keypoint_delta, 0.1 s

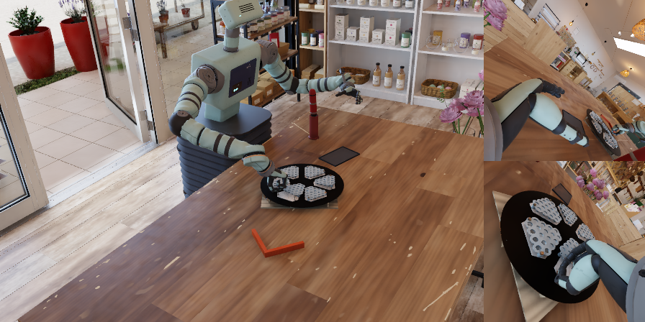R 65 969 1518, -3 100 -2, 92 4 40, 0, tips 16 34 90, 17 42 91, 5 37 53. L 416 852 2083, -60 3 -80, -80 -10 59, 81, tips 13 10 103, 18 -88 105, 4 -90 106. Base. Camera 1007, -3 48 88, 100 7 0

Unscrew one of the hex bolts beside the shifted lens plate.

R502501500498499493502500504t500503499i501496497m500501500 L500500500500500499501500499t500499500i500499500m500500500 B500500500
